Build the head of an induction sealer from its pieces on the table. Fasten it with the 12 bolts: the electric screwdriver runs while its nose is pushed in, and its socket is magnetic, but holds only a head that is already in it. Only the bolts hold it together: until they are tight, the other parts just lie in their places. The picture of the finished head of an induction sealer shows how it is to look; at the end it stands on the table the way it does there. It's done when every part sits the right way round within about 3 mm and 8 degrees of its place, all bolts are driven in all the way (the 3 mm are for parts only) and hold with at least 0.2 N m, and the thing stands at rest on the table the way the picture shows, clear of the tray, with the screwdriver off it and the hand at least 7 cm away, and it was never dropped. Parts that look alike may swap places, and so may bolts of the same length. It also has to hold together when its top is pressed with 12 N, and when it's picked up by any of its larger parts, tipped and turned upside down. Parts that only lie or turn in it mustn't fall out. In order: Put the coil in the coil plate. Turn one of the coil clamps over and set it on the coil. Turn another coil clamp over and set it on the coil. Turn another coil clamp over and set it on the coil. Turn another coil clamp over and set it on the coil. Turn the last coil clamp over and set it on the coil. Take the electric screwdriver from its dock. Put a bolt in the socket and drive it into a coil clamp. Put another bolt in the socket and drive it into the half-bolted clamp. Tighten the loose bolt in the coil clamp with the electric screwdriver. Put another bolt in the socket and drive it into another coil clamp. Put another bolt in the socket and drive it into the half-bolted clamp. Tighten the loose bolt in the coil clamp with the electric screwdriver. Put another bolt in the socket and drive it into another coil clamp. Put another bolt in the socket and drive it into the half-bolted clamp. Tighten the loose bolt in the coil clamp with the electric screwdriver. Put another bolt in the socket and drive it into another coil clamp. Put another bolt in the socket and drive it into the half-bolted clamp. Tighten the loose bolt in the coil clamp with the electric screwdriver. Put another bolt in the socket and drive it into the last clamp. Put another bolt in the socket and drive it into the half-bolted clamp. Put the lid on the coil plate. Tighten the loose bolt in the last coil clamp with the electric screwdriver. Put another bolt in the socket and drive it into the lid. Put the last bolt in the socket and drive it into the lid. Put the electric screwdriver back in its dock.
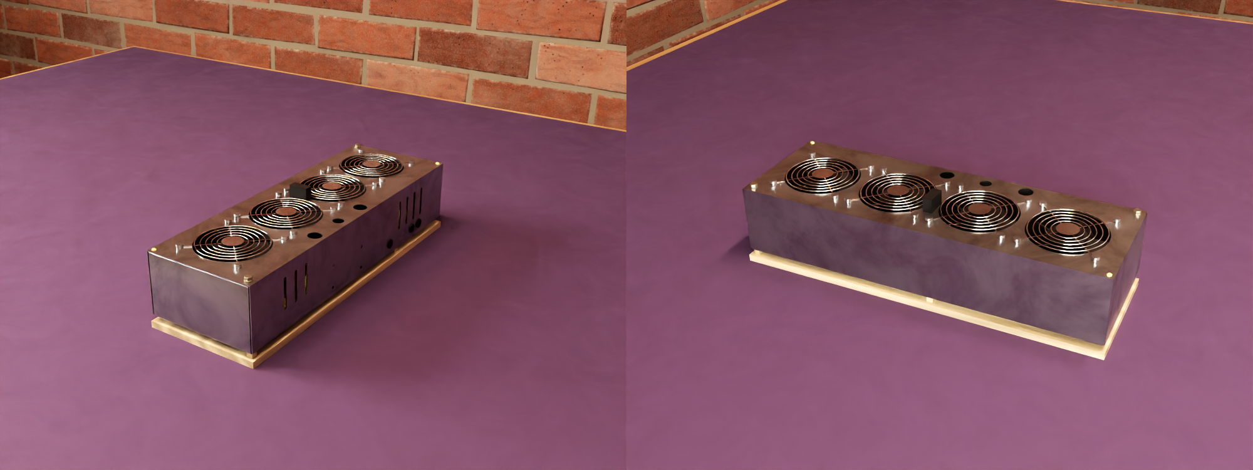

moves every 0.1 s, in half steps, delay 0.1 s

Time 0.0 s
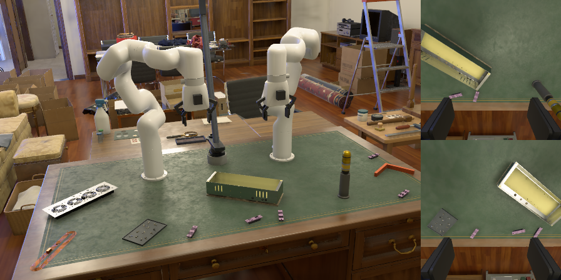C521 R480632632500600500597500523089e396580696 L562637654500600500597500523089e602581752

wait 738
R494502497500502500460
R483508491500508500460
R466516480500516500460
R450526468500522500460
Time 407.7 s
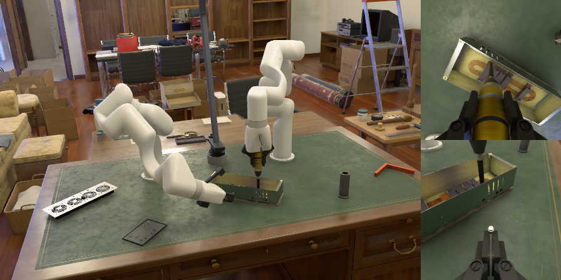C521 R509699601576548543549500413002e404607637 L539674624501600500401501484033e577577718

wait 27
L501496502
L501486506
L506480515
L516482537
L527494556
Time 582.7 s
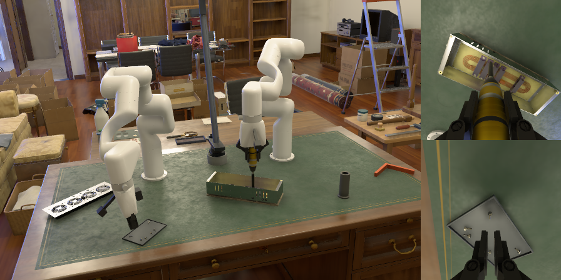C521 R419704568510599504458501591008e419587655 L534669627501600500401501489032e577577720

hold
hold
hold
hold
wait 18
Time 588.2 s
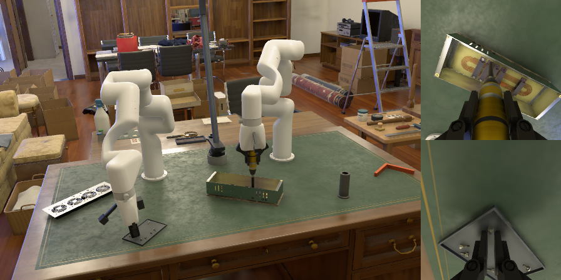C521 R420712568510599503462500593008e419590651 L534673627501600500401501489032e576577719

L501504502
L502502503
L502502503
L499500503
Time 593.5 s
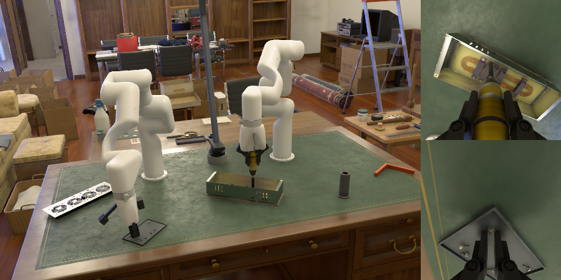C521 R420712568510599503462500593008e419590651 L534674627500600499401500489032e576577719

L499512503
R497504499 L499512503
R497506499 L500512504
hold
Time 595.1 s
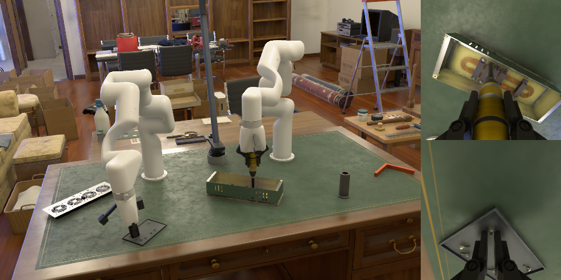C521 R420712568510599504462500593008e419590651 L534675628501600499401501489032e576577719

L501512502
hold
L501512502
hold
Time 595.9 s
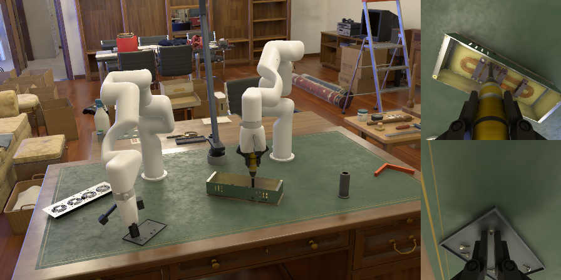C521 R420712567510599504462500593008e419590651 L534675627501600499401501489032e576577718

hold
hold
L501510502
hold
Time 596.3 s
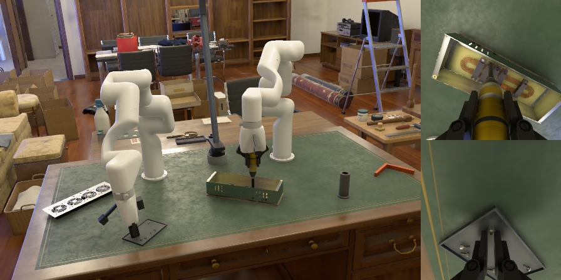C521 R420712567510599504462500593008e419590651 L534675627501600499401501489032e576577718

hold
hold
hold
hold
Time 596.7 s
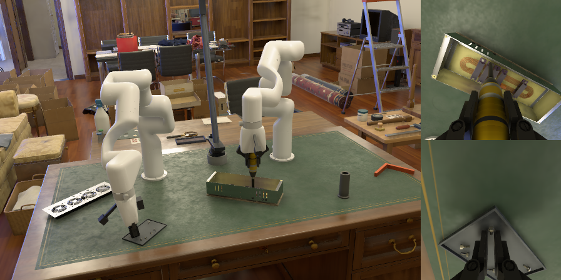C521 R420712567510599504462500593008e419590651 L534676627500600499401500488032e576577718

hold
hold
hold
hold
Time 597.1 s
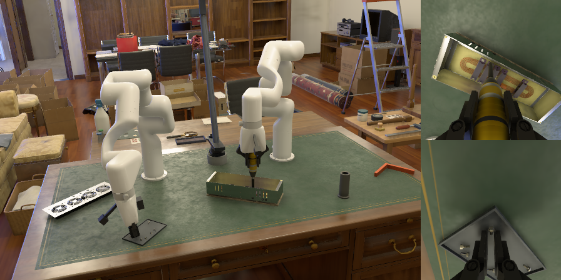C521 R420712567510599504462500593008e419590651 L534676627500600499401500489032e576577718

hold
hold
hold
hold
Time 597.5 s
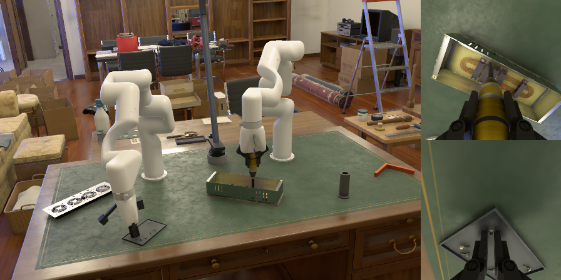C521 R420712567510599504462500593008e419590651 L534676627500600499401500489032e576577718

hold
hold
hold
hold
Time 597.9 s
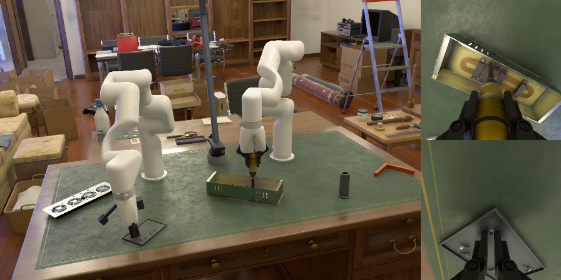C521 R420712567510599504462500593008e419590651 L534676627500600499401500489032e576577718

hold
hold
hold
hold
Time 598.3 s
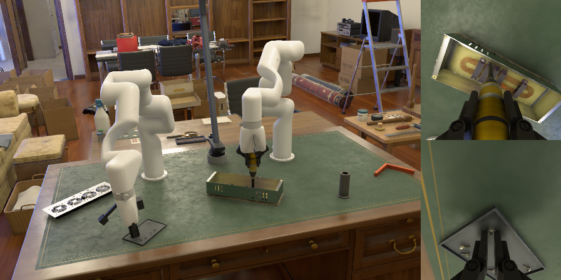C521 R420712567510599504462500593008e419590651 L534676627500600499401500489032e576577718

hold
hold
hold
hold
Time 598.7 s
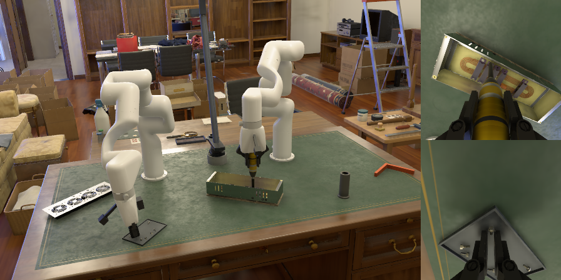C521 R420712567510599504462500593008e419590651 L534676627500600499401500489032e576577718

hold
hold
hold
hold
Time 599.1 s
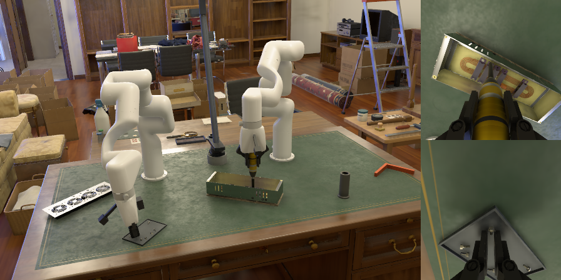C521 R420712567510599504462500593008e419590651 L534676627500600499401500489032e576577718

hold
hold
hold
hold
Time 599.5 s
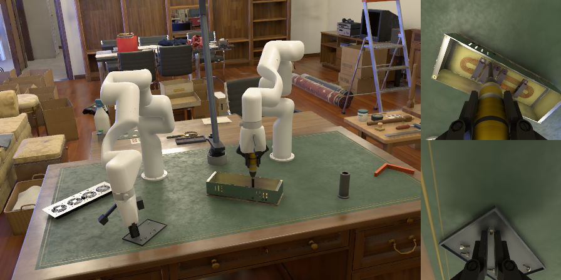C521 R420712567510599504462500593008e419590651 L534676627500600499401500489032e576577718

R498506501500500500495 L502508503
L502504503
L501500502502498499500
R499506503500500500494 L500498500502494499500
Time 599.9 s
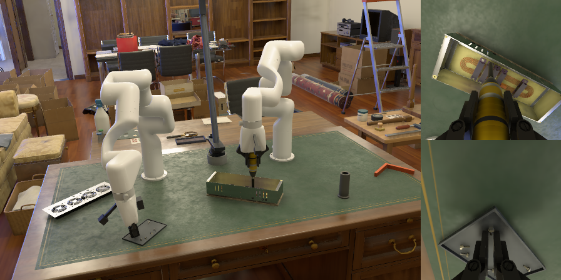C521 R419712568509599503463500593002e419590651 L534675627500600499401500488032e576577719

L500496500502492499500
L499494498
L498492497502496499500
L498490497
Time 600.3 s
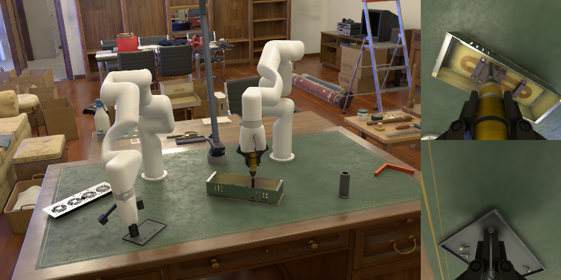C521 R419712568509600503463501593002e419590651 L534675627501600500401501484032e576577718

hold
hold
hold
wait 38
R501498502502498499500 L501492502
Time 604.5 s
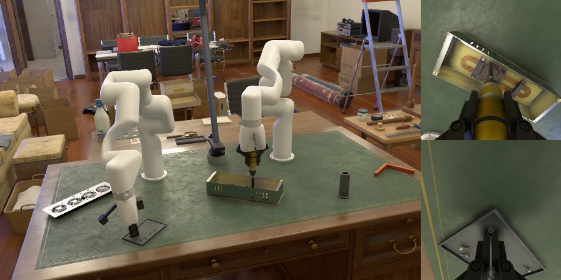C521 R419712568509600503463501593002e419590651 L534674627501600500401501484032e576577718

R504484503501496497500 L501482506
R516466505502484495500 L506476519
R535448510501464486500 L516484544
R556452519502442478500 L524494560
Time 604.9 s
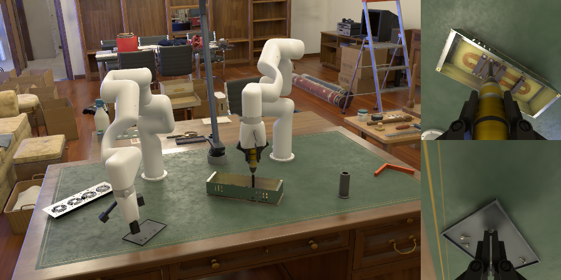C521 R423707569513599505451502587002e419588654 L536670631501600500401501484032e578576724

R566468523500430472500 L526502563
R574482525497422467500 L522506552
R572492526494422464500 L511514528
R573498528492424461500 L503516510
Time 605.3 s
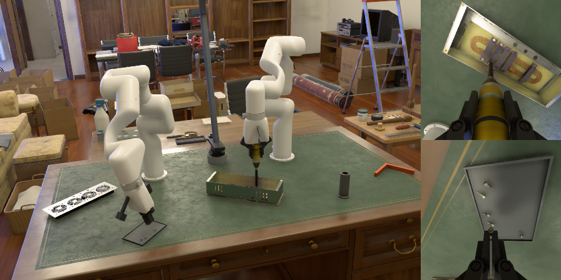C521 R437702574528595514416517552002e417587655 L540672641501600500401501484032e580575733

R576500526488424458500e476512486 L499512503
R574498525484428456500 L500506500
R573496523479428454500 L501508497
R576498529478430453500
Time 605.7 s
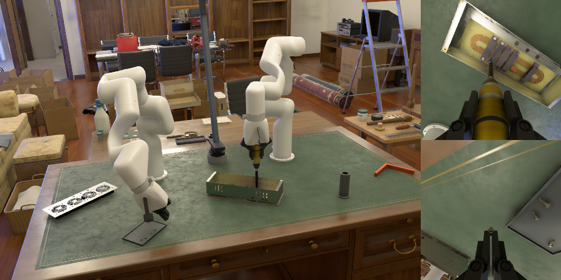C521 R452701580545586524411546500002e413589652 L539673641501600500401501484032e580575732

R575498527473434453500 L499506503
R575498527472436449500 L498506505
R575496527469438449500 L502508508
R571498524466440448500 L505508504
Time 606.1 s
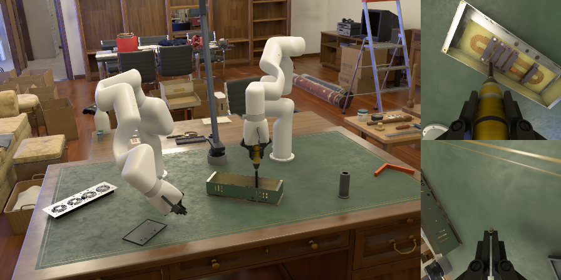C521 R467701585559574533442567454002e408593648 L539673641501600499401501484032e580575733

R569498525463444447500 L506508499
R568500523462448445500
R569500525459450443500 L499508498
R573500528456454442500 L497508502
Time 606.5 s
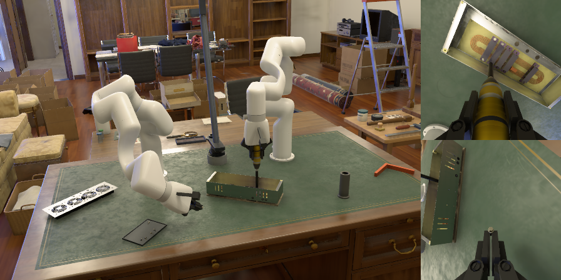C521 R482701590571558540493563422002e403600643 L540673641500600500401500484032e580575732

R575498527453458441500e460554470 L499508503
R576500529453462441500 L503508505
R575500527452466440500
R571496524455472445500
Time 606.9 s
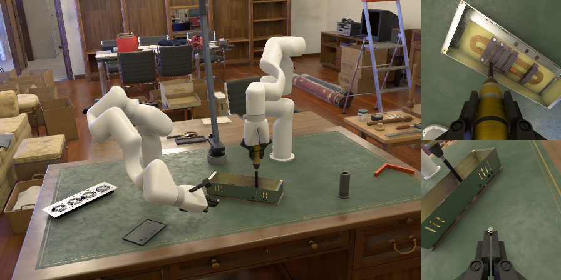C521 R497701596579541545537527411002e395613636 L539673641500600499401500484032e580575733

R564496524464480456500
R555496524474486471500
R541500523487492485500
R524498514
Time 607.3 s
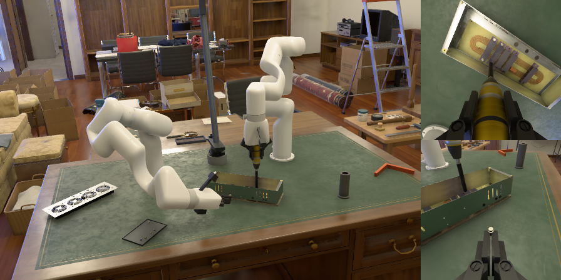C521 R508700601582531548550500414002e394621632 L539673641500600499401500484032e580575733

R509500504
hold
R501500502
hold
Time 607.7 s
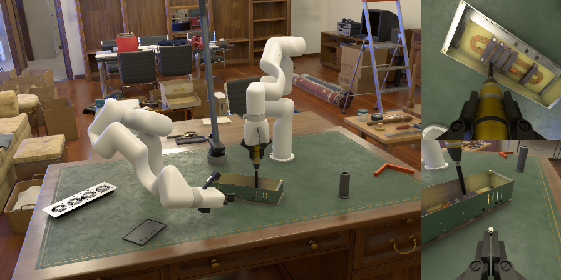C521 R510700602583531547550500413002e394621632 L540673641500600499401500484032e580575733

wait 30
L502504503
L502502503
L500504500
hold
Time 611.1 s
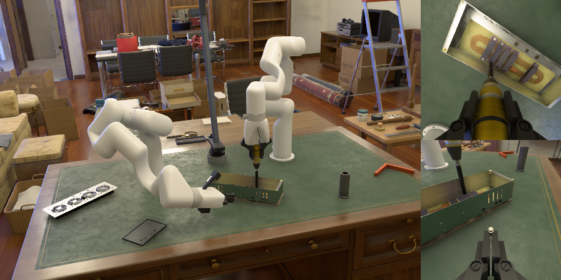C521 R510700602583531547550500413002e394621632 L540673641501600500401500484032e580575733

L499508503
L501506506
L506506506
L505506502
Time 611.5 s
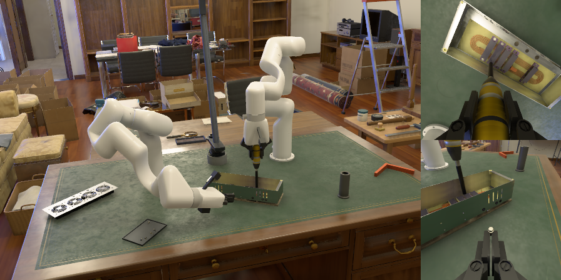C521 R510700602583531547550500413002e394621632 L540673641501600499401500484032e580575733

L503508498
L501506497
L499506503
hold
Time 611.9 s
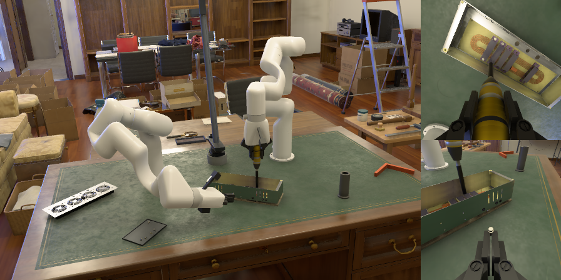C521 R510700602583531547550500413002e394621632 L540673641501600500401501484032e580575732

L502506503
hold
hold
hold
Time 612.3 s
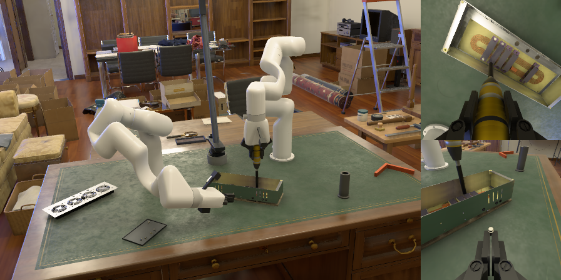C521 R510700602583531547550500413002e394621632 L540673641500600500401500484032e580575733

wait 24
L500502500
L499496498
L500494500
L501492502
L501488502
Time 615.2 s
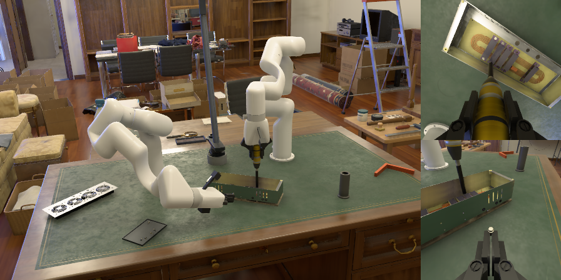C521 R510700602583531547550500413002e394621632 L540672641501600500401501484032e580575733

L500490500
L499492498
hold
hold
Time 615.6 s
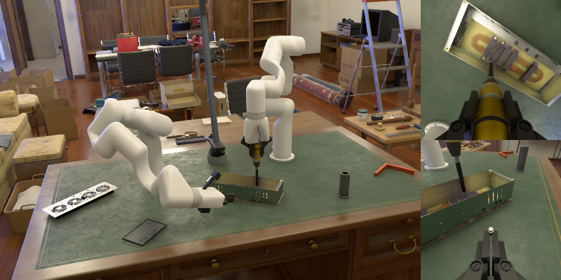C521 R510700602583531547550500413002e394621632 L540671641501600500401501484032e580575733

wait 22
L500502500
L501510502
L499514503
L499510503
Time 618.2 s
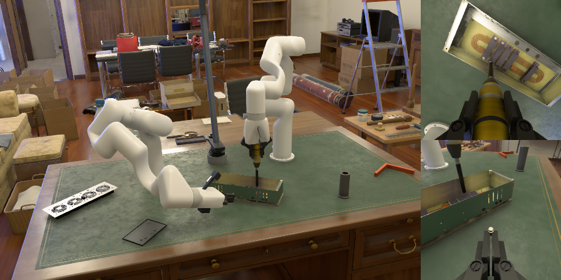C521 R510700602583531547550500413002e394621632 L540673642501600500401501484032e580575733

L499502498
L500500496
hold
L497498499
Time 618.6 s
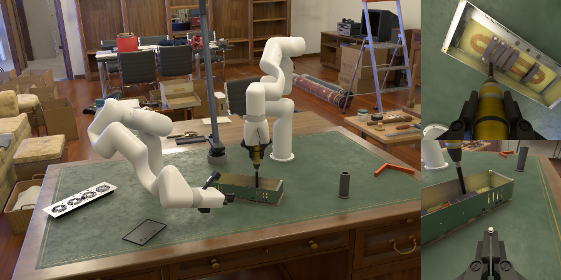C521 R510700602583531547550500413002e394621632 L540674641501600501401501484032e580575732

L497498504
L503500505
hold
L505500497
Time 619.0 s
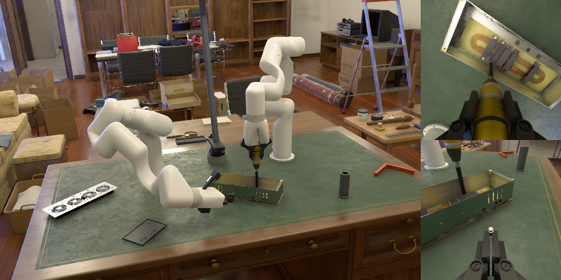C521 R510700602583531547550500413002e394621632 L540674642501600500401501484032e580575733

L500500496
L496500497
hold
L498500501
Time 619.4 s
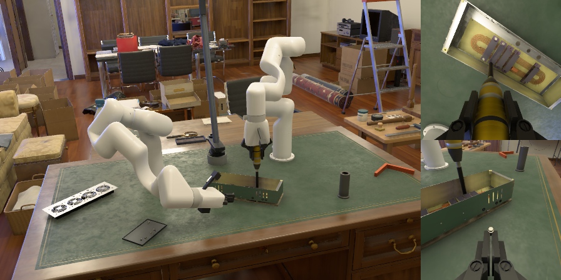C521 R510700602583531547550500413002e394621632 L540674641501600500401501484032e580575732

L501498502
hold
hold
hold
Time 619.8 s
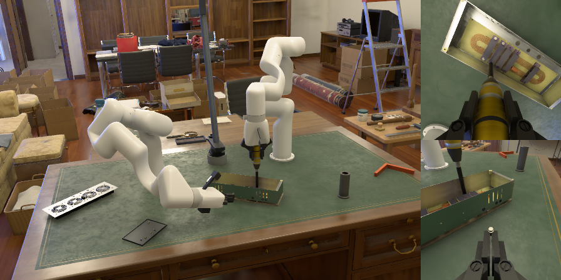C521 R510700602583531547550500413002e394621632 L540674641501600500401501484032e580575733

hold
hold
hold
L500500500
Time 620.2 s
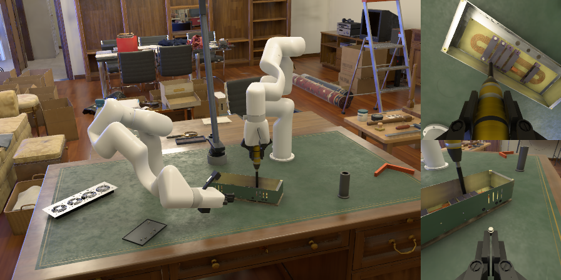C521 R510700602583531547550500413002e394621632 L540674641501600500401501484032e580575733

hold
hold
hold
hold
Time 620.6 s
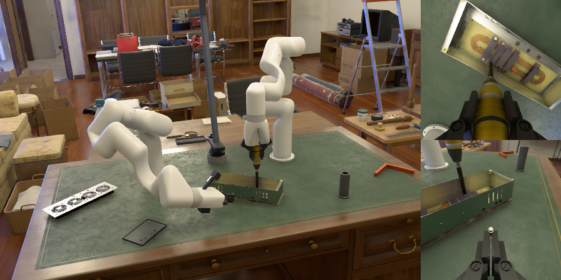C521 R510700602583531547550500413002e394621632 L540674641501600500401501484032e580575733

hold
hold
hold
hold
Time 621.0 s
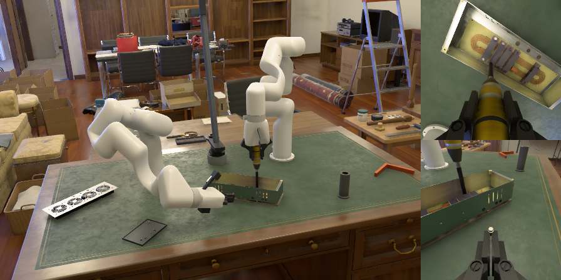C521 R510700602583531547550500413002e394621632 L540674641501600500401501484032e580575733

hold
hold
hold
hold
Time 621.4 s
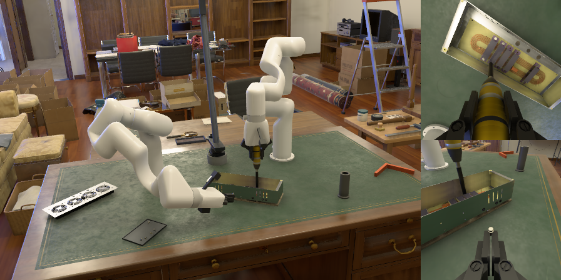C521 R510700602583531547550500413002e394621632 L540674641501600500401501484032e580575733

hold
hold
hold
hold
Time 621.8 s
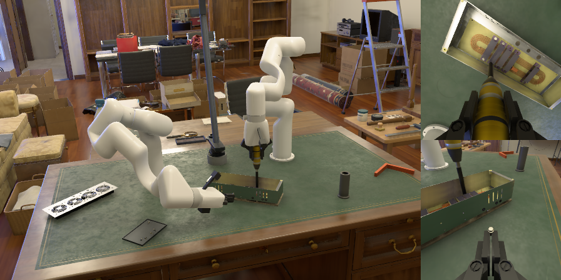C521 R510700602583531547550500413002e394621632 L540674641501600500401501484032e580575733

hold
hold
L500502500
L501508502
